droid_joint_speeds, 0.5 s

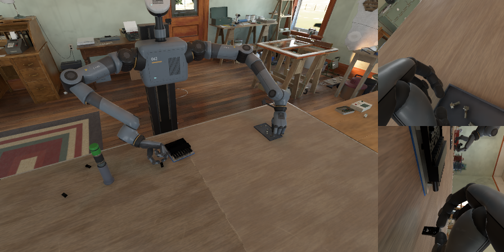R joints 46 80 -79 118 116 8 -102, 566 -186 42, 79 9 -61, -1 99 14, 1, tips 17 33 108, 25 55 109, 6 45 63, -14 43 56. L joints 46 81 -68 76 121 -35 -43, 595 481 24, 0 -1 -100, -87 49 0, 5, tips 17 -31 108, 25 -61 109, 6 -44 75, -13 -40 67. Torso joints 612. Base. Camera 1181 -288 722, -74 30 -60, 38 92 -2

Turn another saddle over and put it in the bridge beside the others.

[-0.08, -0.02, 0.09, -0.02, 0.03, -0.03, -0.07, 1.00, 0.000, 0.000, 0.000, 0.000, 0.000, 0.000, 0.000, 0.000, 0.000, 0.000, 0.000, 0.000, 0.00, -0.01, 0.00, -0.01, 0.00, 0.00, -0.01, 0.95, 0.000, 0.000, 0.000, 0.000, 0.000, 0.000, 0.000, 0.000, 0.000, 0.000, 0.000, 0.000, 0.002, 0.000, 0.000, 0.000]
